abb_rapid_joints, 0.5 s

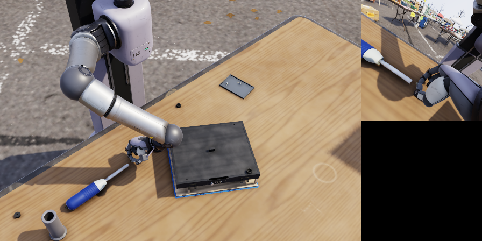R joints 115 39 40 96 -60 -97 -133, 392 -254 780, 0 -38 -93, -100 0 0, 0, tips 15 34 90, 17 44 92, 6 37 56, -8 35 50. Torso joints 645. Base. Camera 991 -598 1788, -47 44 -77, 67 75 1
MoveAbsJ [115.2,39.2,39.5,96.0,-60.2,-96.9,-132.7], vmax, fine, tool0;
g_MoveTo 0.0;
Set_thumb [15.4,33.7,90.4];
Set_index [16.8,43.6,91.7];
Set_middle [5.8,37.2,55.5];
Set_ring [-8.4,35.0,49.8];
Set_torso [644.9];
Set_base [0.0,0.0,0.0];

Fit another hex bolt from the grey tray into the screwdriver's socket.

MoveAbsJ [114.7,39.5,39.1,95.7,-60.8,-96.4,-133.2], vmax, fine, tool0;
Set_thumb [16.2,36.7,88.5];
Set_index [16.9,40.5,89.8];
Set_middle [5.7,37.3,55.5];
Set_ring [-8.4,34.5,50.0];
Set_base [0.0,0.2,0.0];
